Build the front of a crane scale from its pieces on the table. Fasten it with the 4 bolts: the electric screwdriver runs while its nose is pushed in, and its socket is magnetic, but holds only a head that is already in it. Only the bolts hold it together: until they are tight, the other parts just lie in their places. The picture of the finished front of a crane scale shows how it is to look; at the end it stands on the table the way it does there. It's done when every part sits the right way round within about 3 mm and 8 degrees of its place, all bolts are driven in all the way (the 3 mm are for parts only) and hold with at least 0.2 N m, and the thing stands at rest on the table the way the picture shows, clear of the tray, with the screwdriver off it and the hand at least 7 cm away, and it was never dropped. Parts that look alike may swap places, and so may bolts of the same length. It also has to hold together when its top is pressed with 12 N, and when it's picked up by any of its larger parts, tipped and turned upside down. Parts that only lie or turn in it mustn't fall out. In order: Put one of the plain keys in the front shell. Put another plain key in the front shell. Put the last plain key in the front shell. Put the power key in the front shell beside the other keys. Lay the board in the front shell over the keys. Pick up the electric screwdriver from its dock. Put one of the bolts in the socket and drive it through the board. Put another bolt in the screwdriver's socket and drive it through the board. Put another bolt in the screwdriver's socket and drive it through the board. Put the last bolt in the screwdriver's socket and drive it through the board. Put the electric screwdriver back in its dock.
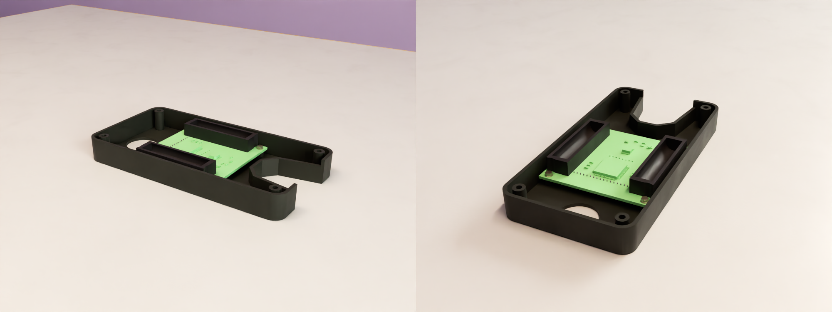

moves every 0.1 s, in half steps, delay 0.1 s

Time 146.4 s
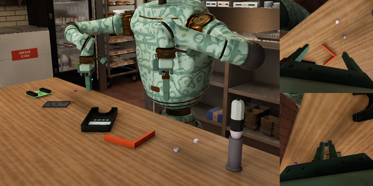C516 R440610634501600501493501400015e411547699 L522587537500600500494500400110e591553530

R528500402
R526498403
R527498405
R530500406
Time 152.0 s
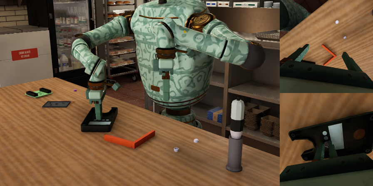C516 R457624583501600507493507400015e432556645 L522587537500600500494500400110e592552530

R500504500504500500500
hold
R500502500
hold
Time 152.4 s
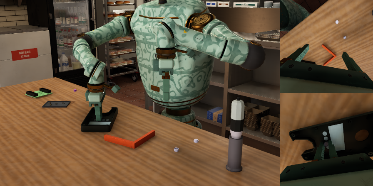C516 R457625583502599514492514401015e435556642 L522586537500600500494500400110e592552530

R500504500
R499504498498500501500
R501504497496500500500
R501504497491500501500
R501504497487500501500
R499504498484500500500
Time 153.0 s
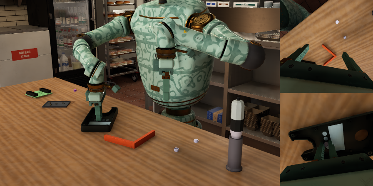C516 R457625583501599511492511401015e434556643 L522586537500600500494500400110e591552530

R499504498484500500500
R500504500489500502500
hold
hold
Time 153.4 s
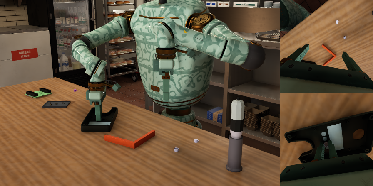C516 R457626582500600501492501400015e430558648 L522587537500600500494500400110e592552530

hold
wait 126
R501502502500500500514
R501502502500500500507
R500502500
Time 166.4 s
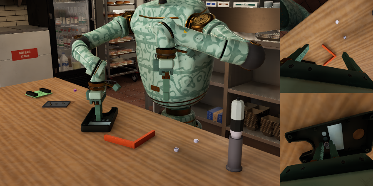C516 R457626583500600501492501400019e430558648 L522587537500600500494500400110e592552530

hold
R500500500 L502500499500500500489
R500486500 L505508488
R500468500 L509520472500500500476
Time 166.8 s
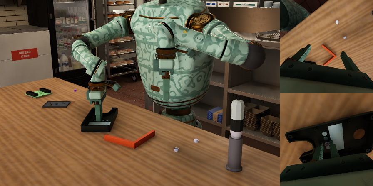C516 R457626583500600501492501400022e430558648 L522587537500600500494500400099e592552530

R500446500 L515538451
R498432504e487466505 L520552435500500500474
R478432522 L520560423
R461442544500500500500 L517562423498500501481
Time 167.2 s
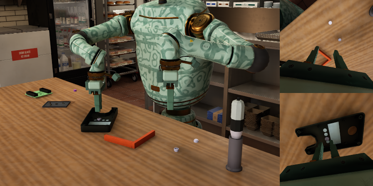C516 R456614583500600500492500400022e428552648 L526596525500600501494501400049e596555532

R447462564 L512564430
R441480577 L509566441
R433490584 L506570459e494544513
R431492583 L504572479
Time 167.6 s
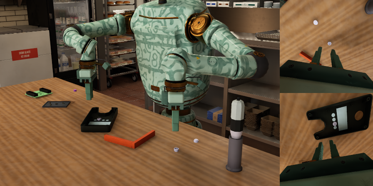C516 R445607597500600499492499400022e419547661 L528610511500600501494501400030e596562535

R435490578 L500560493
R441488570 L501542497498500501503
R455492554 L501522502
R469496537
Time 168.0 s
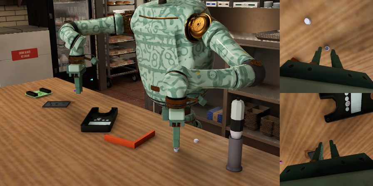C516 R431604612500600499492499400022e413544680 L528621509500600501494501400033e596569537

R483498519 L500500500499500498495
L500500500
L500500500500500500500
hold
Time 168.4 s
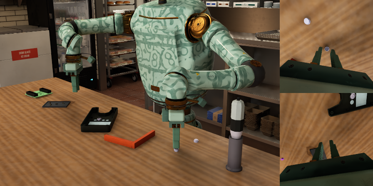C516 R428604616500600500492500400022e412543685 L528622509500600500494500400028e595569537

L501498502
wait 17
L502506499
L502514496
L502518496
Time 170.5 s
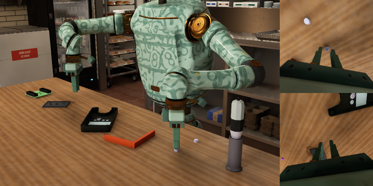C516 R428604616500600500492500400022e412543685 L529622509500600500494500400028e595570538

L501518497
L502510499
hold
hold
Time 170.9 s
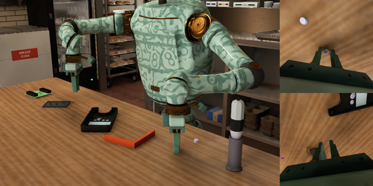C516 R428604616500600500492500400022e412543685 L529626509500600500493500400028e595571538

hold
hold
L500500500500500500472
hold
hold
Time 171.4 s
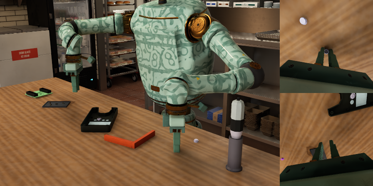C516 R428604616500600500492500400022e412543685 L529626508500600500493500400015e595571538

hold
hold
hold
hold
L501498502
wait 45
L500498500
R493500509e500508512 L500482500
R483500519 L499462503
R470500536 L495438508
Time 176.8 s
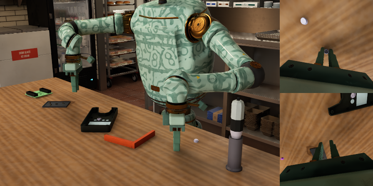C516 R427604616500600500492500400022e412543686 L529623508500600500494500400015e595571538

R459502548 L489422513
R456500552 L472434535
R460500547 L452460564
R470498536 L438484576e454518490
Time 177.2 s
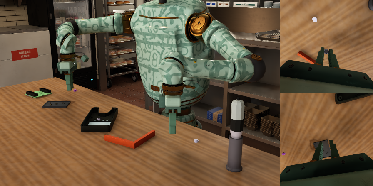C516 R419604626500600500492500400022e411543696 L524610514500600500494500400015e594564535

R480498526 L432496577
R490498515 L429498577
L429496579
L429498579e423520499
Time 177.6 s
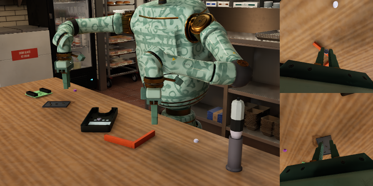C516 R415604631500600500492500400022e411542702 L510609530500600500494500400015e583568533

L425498577
L425500574
L424500575
L425500577e411514515
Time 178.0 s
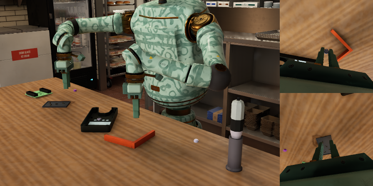C516 R415604631500600500492500400022e411542702 L494609546500600500494500400015e565571533

L428502578
L430504578
L430504578e415508534
L428502578
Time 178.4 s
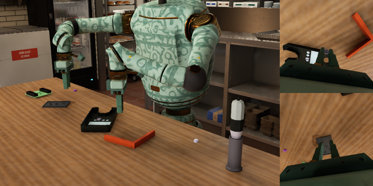C516 R415604631500600500492500400022e411542702 L478610563500600500494500400015e546572537

L426500576
L434510569e429512549
L447522559499502503500
L470540536
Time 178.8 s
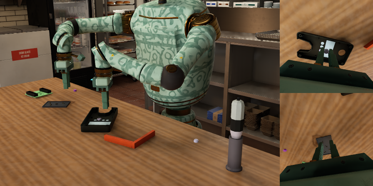C516 R415604631500600500492500400022e411542702 L465611577500600500494500400015e528573546

L490552515
L502550503
L503536501
L503520501
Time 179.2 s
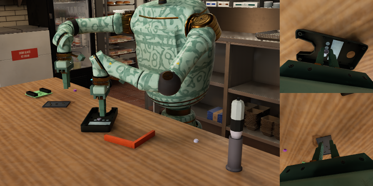C516 R415604631500600500492500400022e411542702 L461620582500600500493499400015e526580553

Le505512509
L502500499
hold
hold
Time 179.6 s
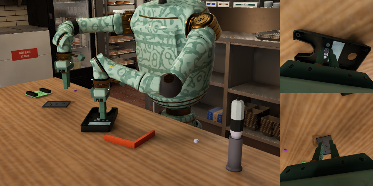C516 R415604631500600500492500400022e411542702 L461623582499600500493500400015e527583554

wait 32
L502500499504500500500
L504504500512500500500
L504506500518500499500
L504506500518500499500
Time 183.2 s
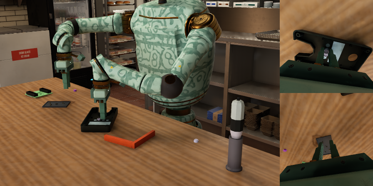C516 R415604631500600500492500400022e411542702 L461624582500600505493505400015e528584554

L501504502513500499500
L499504503507500500500
L497502502
L498502501
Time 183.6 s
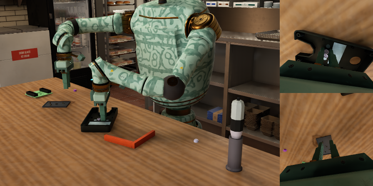C516 R415604631500600500492500400022e411542702 L461625582500599514493514401015e529585554

L500502500
hold
L501502497
L501504497
L500504496
L500504496497500499500
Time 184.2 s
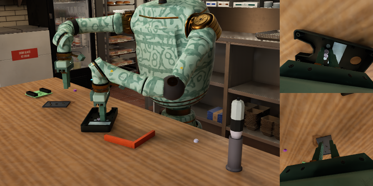C516 R415604631500600500492500400022e411542702 L461625582500599514493514401015e529585555

L500504493493500500500
L501504495487500501500
L501504497485500502500
L502504499482500501500
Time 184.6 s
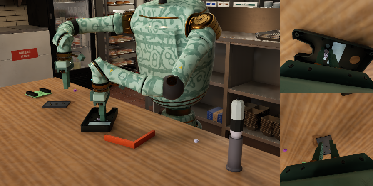C516 R415604631500600500492500400022e411542702 L461625581500600509493509401015e529585555

L502504499487500501500
hold
L500502500498500501500
hold
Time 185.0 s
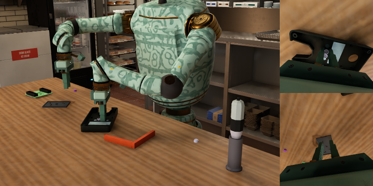C516 R415604631500600500492500400022e411542702 L461626581499600500493500400015e528584555

hold
hold
hold
hold
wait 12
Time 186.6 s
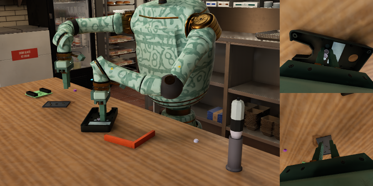C516 R415604631500600500492500400022e411542702 L461626581499600500493500400015e528584555

hold
hold
hold
hold
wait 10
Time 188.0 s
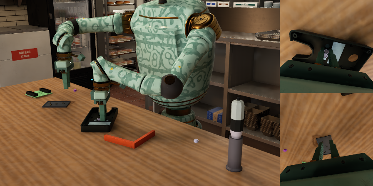C516 R415604631500600500492500400022e411542702 L461626581499600500493500400015e528584555

hold
hold
hold
hold
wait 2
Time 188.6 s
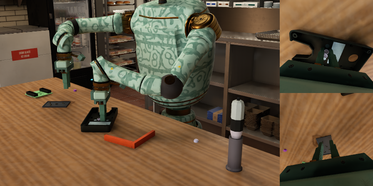C516 R415604631500600500492500400022e411542702 L461626581499600500493500400015e528584555

hold
hold
hold
hold
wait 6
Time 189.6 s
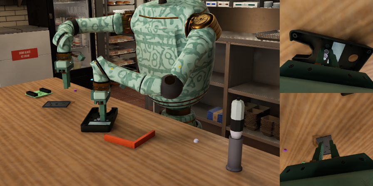C516 R415604631500600500492500400022e411542702 L461626581499600500493500400015e528584555

hold
hold
hold
hold
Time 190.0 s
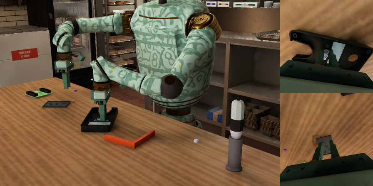C516 R415604631500600500492500400022e411542702 L461626581499600500493500400015e528584555

hold
hold
hold
hold
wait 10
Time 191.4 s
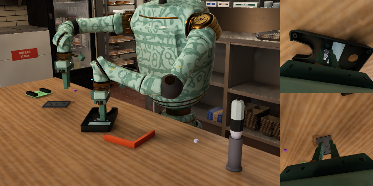C516 R415604631500600500492500400022e411542702 L461626581499600500493500400015e528584555

hold
hold
hold
hold
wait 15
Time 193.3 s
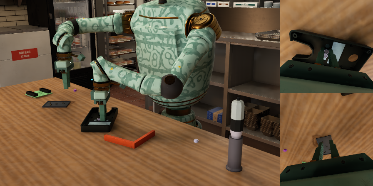C516 R415604631500600500492500400022e411542702 L461626581499600500493500400015e528584555

hold
hold
hold
hold
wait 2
